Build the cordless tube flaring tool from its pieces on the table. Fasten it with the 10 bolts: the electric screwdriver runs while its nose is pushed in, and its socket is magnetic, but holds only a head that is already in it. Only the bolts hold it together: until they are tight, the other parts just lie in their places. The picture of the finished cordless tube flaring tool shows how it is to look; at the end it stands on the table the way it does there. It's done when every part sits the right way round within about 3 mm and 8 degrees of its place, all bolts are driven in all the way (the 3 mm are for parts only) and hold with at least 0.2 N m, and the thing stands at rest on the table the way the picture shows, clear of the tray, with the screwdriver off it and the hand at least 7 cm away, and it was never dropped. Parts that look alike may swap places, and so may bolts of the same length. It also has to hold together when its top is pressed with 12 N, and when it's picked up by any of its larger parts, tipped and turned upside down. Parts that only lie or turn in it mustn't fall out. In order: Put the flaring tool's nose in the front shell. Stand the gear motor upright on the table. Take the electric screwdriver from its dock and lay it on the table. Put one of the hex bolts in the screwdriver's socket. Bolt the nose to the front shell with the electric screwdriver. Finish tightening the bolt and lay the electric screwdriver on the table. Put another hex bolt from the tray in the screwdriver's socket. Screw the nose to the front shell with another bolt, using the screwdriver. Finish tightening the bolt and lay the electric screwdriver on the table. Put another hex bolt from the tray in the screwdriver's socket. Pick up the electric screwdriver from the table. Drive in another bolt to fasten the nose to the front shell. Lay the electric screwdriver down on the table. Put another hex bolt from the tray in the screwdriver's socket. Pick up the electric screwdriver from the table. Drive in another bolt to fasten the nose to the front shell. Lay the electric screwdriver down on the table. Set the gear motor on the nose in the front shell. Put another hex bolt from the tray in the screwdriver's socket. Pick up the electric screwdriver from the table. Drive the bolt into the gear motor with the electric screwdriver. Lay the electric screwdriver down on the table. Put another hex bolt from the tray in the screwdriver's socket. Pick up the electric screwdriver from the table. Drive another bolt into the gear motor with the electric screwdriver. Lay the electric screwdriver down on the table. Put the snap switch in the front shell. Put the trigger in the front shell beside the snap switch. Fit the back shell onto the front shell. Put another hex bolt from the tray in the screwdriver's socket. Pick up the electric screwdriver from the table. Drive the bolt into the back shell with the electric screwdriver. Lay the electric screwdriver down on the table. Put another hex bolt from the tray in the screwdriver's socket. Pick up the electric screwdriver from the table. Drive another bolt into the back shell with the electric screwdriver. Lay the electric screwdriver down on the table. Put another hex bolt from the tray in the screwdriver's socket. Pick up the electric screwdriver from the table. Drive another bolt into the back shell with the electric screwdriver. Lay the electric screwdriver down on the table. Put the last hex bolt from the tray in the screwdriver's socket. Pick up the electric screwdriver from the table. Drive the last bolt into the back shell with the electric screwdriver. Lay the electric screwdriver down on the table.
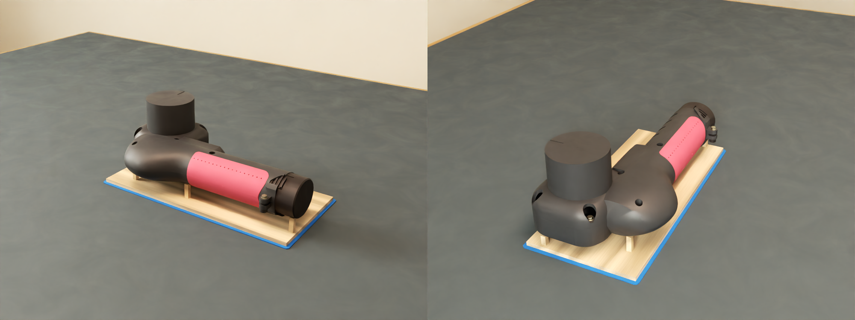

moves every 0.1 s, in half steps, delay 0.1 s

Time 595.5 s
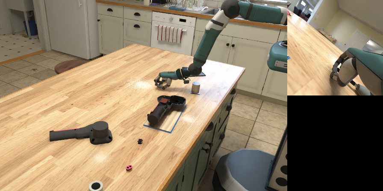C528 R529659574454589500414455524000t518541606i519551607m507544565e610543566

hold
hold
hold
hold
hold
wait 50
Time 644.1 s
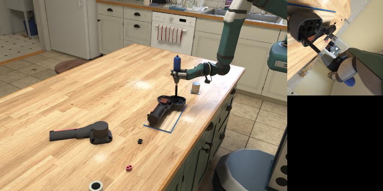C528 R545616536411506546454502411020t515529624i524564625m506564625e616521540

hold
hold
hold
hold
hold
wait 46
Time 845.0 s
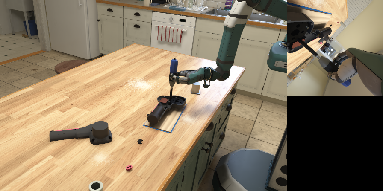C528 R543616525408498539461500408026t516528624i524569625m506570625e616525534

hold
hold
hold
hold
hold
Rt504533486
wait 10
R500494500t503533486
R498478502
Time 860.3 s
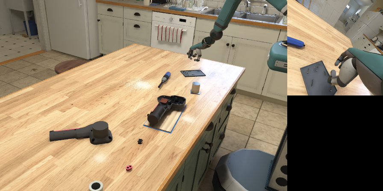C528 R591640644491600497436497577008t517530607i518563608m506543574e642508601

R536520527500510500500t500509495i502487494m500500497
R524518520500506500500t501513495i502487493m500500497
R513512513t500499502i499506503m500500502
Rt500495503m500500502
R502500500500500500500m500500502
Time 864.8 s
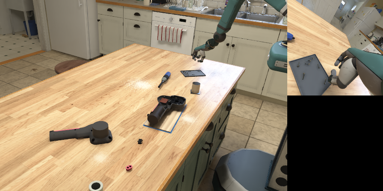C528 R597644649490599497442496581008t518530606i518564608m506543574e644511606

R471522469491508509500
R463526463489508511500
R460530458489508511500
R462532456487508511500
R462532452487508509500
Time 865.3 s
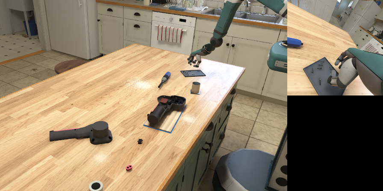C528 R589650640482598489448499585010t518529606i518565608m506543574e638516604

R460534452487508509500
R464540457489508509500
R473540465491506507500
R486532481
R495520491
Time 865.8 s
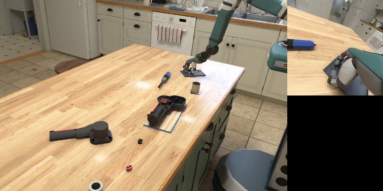C528 R580660630474595481453504588010t518529606i518565608m506543574e630524601

R498512498
R500508500t500500501
R500508502500500500500
R500508502t500504502i500495500
Rt500504501
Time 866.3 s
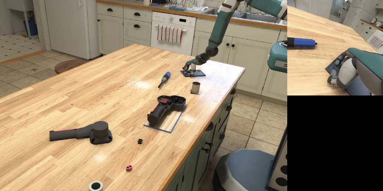C528 R580661629473595481453504588008t518530606i518564608m506543574e629527601

Ri500495500
Ri500495500
Rt499501501i500495500
Rt500502501i501495500
Rt500503500i501495500
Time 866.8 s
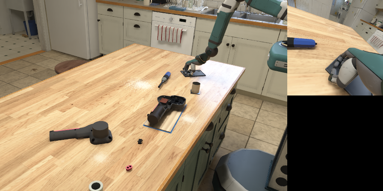C528 R579662629473594481453504588001t518534606i518557608m506543574e629527601

Rt500503500i501495500
Rt499503500
Rt500503500
hold
Rt500504500
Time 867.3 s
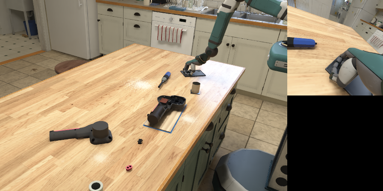C528 R579662629473594481453504588000t518538606i520552607m506543574e629527601

Rt500500499i500499500
Rt500502498i500497498m500500497
Rt500501499i500498499m500500498
Rt500501500i501500500m500500501
Rt500499501i500502501m500500502
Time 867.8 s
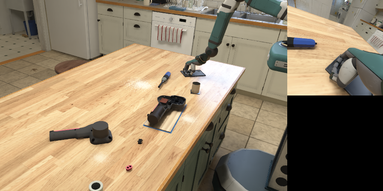C528 R579662629473594481453504588000t518538606i520551607m506543572e629527601

Rt500496501i500505501
Rt500493501i499510501
Rt500491501i498511501
Rt499491501i498510500
Rt499492501i498507500
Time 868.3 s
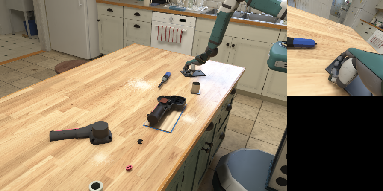C528 R579662630473594481453504588005t518532605i518562607m506543574e629527601

Rt500501502i500497501
Ri500496501
Rt500502501
Rt499503501i500495500
Rt499502500i501495500
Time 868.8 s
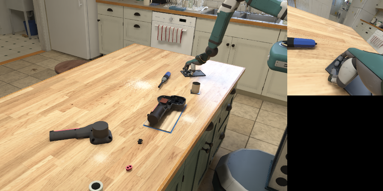C528 R579661629473594481453504588003t518533606i518559608m506543574e629527601

Rt499502500i500495500
Rt500502500i501495500
Rt500502501i501495500
Rt500503500
Rt500503500i500498500
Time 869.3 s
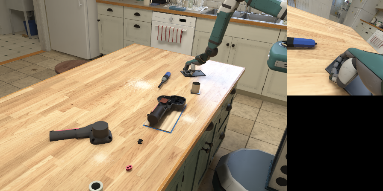C528 R579662629473594481453504588000t518537606i519552608m506543574e629527601

Rt500504500
Rt500499500
Rt500501499i500498499m500500499
Rt500502498i501496498m500500497
hold
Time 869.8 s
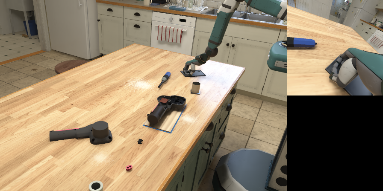C528 R579662629473594481453504588000t518538606i519551607m506543573e629527601

Rm500500497
Rm500500497
Rm500500497
Rm500500497
Rm500500497
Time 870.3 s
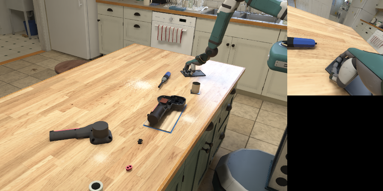C528 R579662629473594481453504588000t518538606i520551607m506543568e629527601

hold
Rm500501498
R502500498
hold
R502498500
R502496500
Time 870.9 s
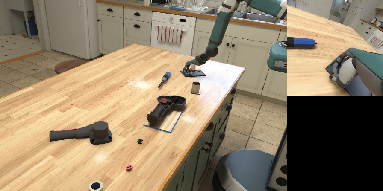C528 R580662629473595481453504588000t518538606i520551608m506544565e629527601

R502492500
R502488500
R500482502
R500482502
R500490500
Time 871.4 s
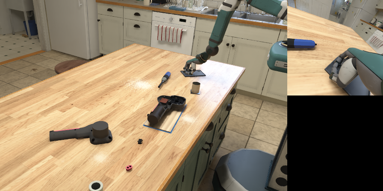C528 R580659629473595481453504588000t518538606i520550608m506544565e630524601

hold
hold
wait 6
R498488498t500504499i500496498m500500499
R496466496m500501498
R482458480504492502500t501505498
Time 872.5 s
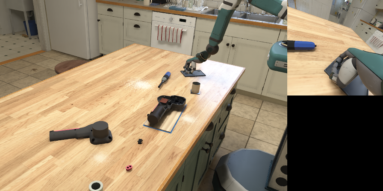C528 R580656629473595481453504588000t518538606i520550608m506544565e631521600

R458464452510480505500i501495497
R442480429513472507500
R435490420515470509500
R435498418515470511500
R431500418515470511500
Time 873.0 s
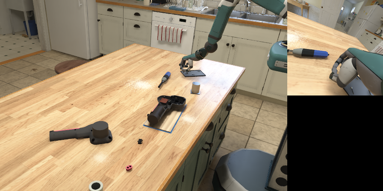C528 R568650615472595485436493577000t518538606i519550608m506545563e625519589

R433500416515470511500
R440500412515470511500
R443498415515472511500
R441500414513474511500
R439500414511474511500
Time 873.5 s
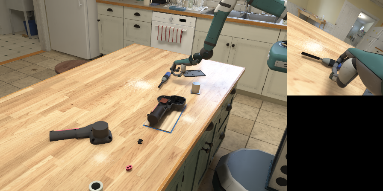C528 R551650595466594490420477556000t518538606i519550608m506545563e618524577

R440500412511474513500
R442502410511476513500
R440502410511476513500
R442514425511480511500
R448534447507486509500
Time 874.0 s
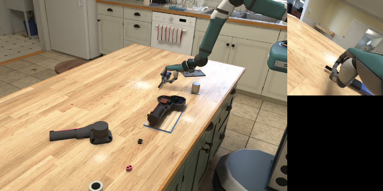C528 R537650575459591492414465536000t518538606i519550608m506545563e613530567

R460544474503492506500
R470536499502498504500
R483522515
R495508516500502500500
R499502510
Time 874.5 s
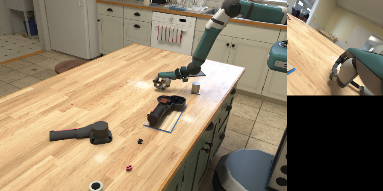C528 R527658570456589493413459529000t518538606i519550608m506545563e610542564

hold
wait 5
Rt500505498
hold
hold
hold
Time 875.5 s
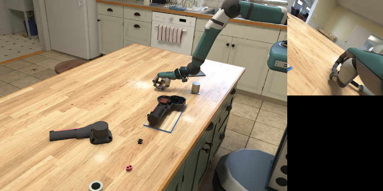C528 R527658571456589493414459530000t518538606i519550608m506545563e610542564

Ri501495496
hold
hold
hold
hold
hold
hold
hold
hold
hold
hold
hold
hold
hold
hold
hold
hold
hold
hold
hold
hold
hold
hold
hold
hold
hold
hold
Rt500504498
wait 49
R502498500
R504496502
hold
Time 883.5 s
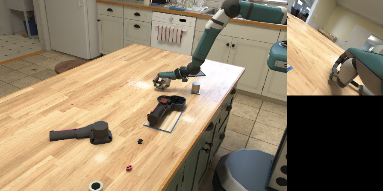C528 R527658571456589493414459530000t518538606i519550608m506545563e610542565

R502498504500502500500
R500500504
R499498506
R502498504500500502500
R502498502500500504500
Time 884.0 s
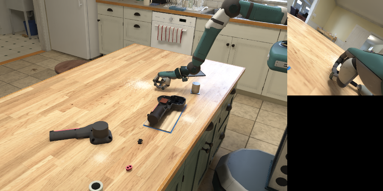C528 R527658572455589494414459530000t518538606i519550608m506545563e610541565

R504498502500500504500
R504498502502500504500
R504500502501500506500
R502504502501500506500
R500504502502500504500
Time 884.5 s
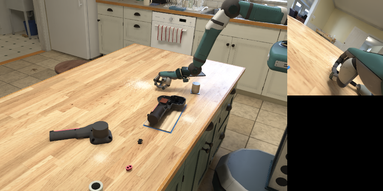C528 R528657572452587494416455530000t518538606i519551608m506545563e610542565

R500500502502500504500
R500498502502500504500
R502498500502500504500
R502498500502500504500
hold
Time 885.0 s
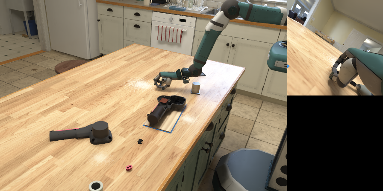C528 R528657572449586496417452529000t518538606i519551608m506545563e609544565

R500500500
hold
hold
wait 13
Rt499504498i501494496
hold
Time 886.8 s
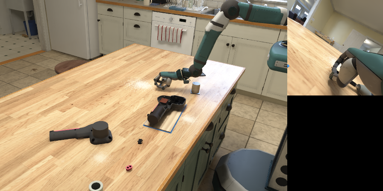C528 R528657572448585496418451529000t518538606i519551608m506545563e609544565

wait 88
Ri501494495
hold
hold
hold
R500500498
R498500498500500498500
R498500498497500490500
R500500498495502484500
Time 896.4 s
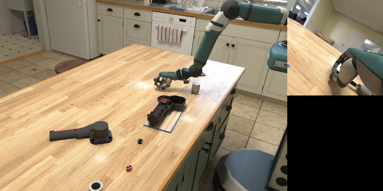C528 R528657572448586496417452529000t518538606i519551608m506545563e609544565

R500500498495502488500
hold
hold
hold
hold
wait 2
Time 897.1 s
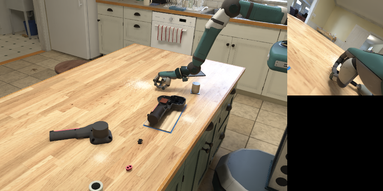C528 R528658572455589493414459531000t518538606i519551608m506545563e610542565

hold
R500502502
R500504502
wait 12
Rt499504499
hold
hold
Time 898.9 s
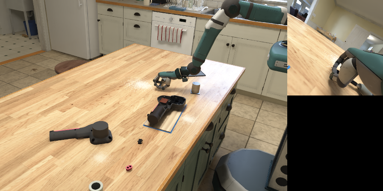C528 R528658572455589493414459531000t518538606i519551608m506545563e610542565

hold
hold
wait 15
Rt500504498
hold
hold
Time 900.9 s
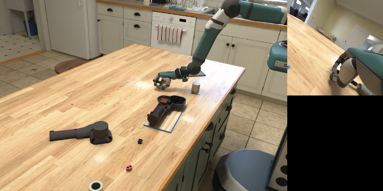C528 R528658572455589493414459531000t517538606i519551608m506545563e610542565

hold
hold
hold
hold
hold
hold
hold
hold
hold
hold
hold
hold
hold
Rt501504499
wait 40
R500502500
R500502502
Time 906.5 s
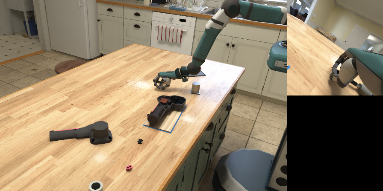C528 R528658572455589493414459531000t518538606i519551608m506545563e610542565

R502502504
R501500506
hold
R500498502500500502500
R502498502502500504500
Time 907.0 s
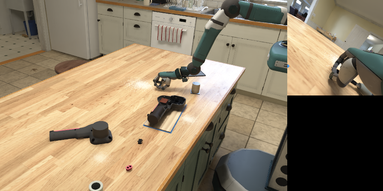C528 R528659573455589494414459531000t519538607i519551608m506545563e610542565

R504500500502500504500
R504502500502500504500
R502502500502500504500
R500504502502500504500
R498504502502500504500
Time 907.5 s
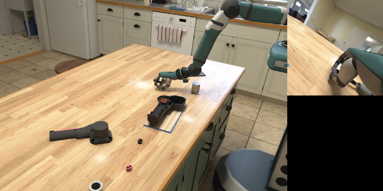C528 R528658573452587495416455530000t519538607i519551608m506545563e609544566

R498502502501500506500
R498498502501500506500
R500498502502500504500
hold
Rt499504498
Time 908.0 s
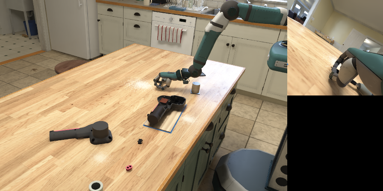C528 R527658573448585496418451529000t519538607i519551608m506545563e609545566

hold
hold
hold
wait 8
Rt498504498
hold
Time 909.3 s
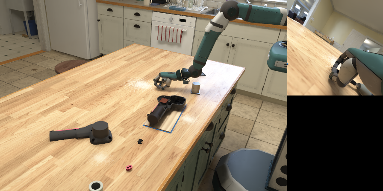C528 R527658573448585496418451529000t519538606i519551608m506545563e609545566

hold
hold
hold
hold
hold
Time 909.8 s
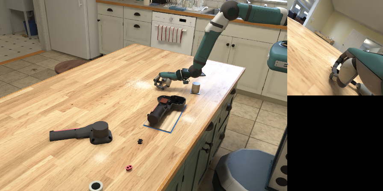C528 R527658573448585496418451529000t518538606i519550607m506545563e609545566

hold
hold
hold
Rt501503499
Ri501495497
